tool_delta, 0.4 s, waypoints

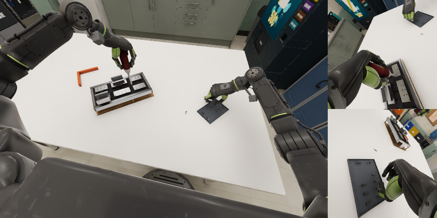R 260 539 406, -10 100 1, -99 -10 12, 7, tips 18 31 106, 18 63 108, 6 44 74, -10 40 66, -21 39 59. L -163 342 467, -4 100 -1, -83 -4 -56, 26, tips 14 -24 124, 23 -64 126, 7 -66 125, -10 -43 56, -22 -42 51. Base. Head 12 56. Camera 561, 0 83 56, 100 0 0

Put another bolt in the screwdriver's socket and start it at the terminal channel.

R500498502500500500501t500500500m500500500r500500499l500500500 L475516519500500503486t501484496i499509497m499508498r500500499l500500500 B500499500 E503500
